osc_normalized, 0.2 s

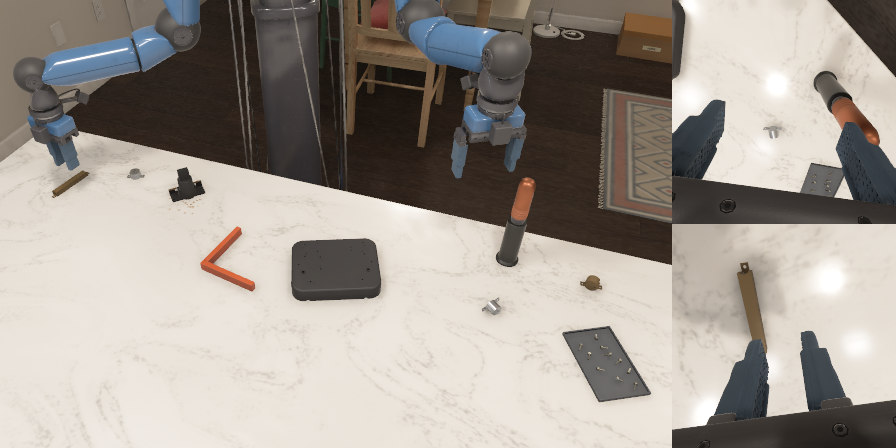R 165 -572 851, 1 0 -100, 61 79 1, 30. L 571 285 1011, 0 0 -100, 0 100 0, 94. Base. Camera 1388 -154 1674, -72 14 -68, 19 98 0

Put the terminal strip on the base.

[-0.132, -0.078, -0.102, 0.005, 0.008, -0.059, 0.37, 0.000, 0.000, 0.000, 0.000, 0.000, 0.000, -1.00, 0.000, 0.000, 0.000]
